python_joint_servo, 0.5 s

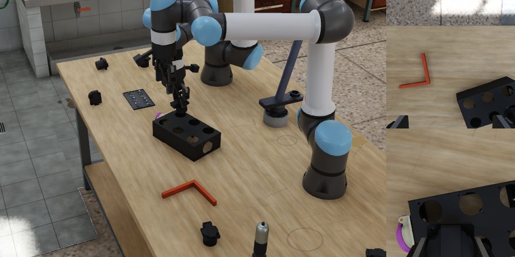R joints 30 9 105 104 88 21, 404 -52 931, -16 -4 -99, -15 99 -2, 49. L joints 15 6 81 87 90 15, 541 148 1124, 0 0 -100, 0 -100 0, 85. Camera 1084 1538 1946, -35 -76 -55, -91 41 2
right.servo_j([0.531, 0.156, 1.830, 1.817, 1.533, 0.374])
right.gripper.move(0.049)
left.servo_j([0.270, 0.106, 1.417, 1.522, 1.571, 0.270])
left.gripper.move(0.085)

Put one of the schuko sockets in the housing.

right.servo_j([0.626, 0.186, 1.862, 1.847, 1.517, 0.277])
right.gripper.move(0.035)
